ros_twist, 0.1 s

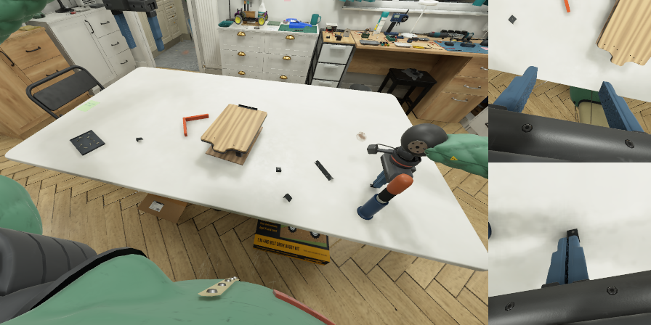R 592 -360 27, -1 0 -100, 100 -6 -1, 1. L 616 418 401, 0 0 -100, 1 -100 0, 78. Camera 135 19 557, 63 16 -76, 24 -97 0

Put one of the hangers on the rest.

right_twist: {linear: {x: -0.003, y: 0.010, z: 0.063}, angular: {x: 0.00, y: 0.00, z: 0.00}}
right_gripper: {position: 0.000}
left_twist: {linear: {x: -0.019, y: -0.126, z: -0.096}, angular: {x: 0.00, y: 0.00, z: 0.05}}
left_gripper: {position: 0.038}
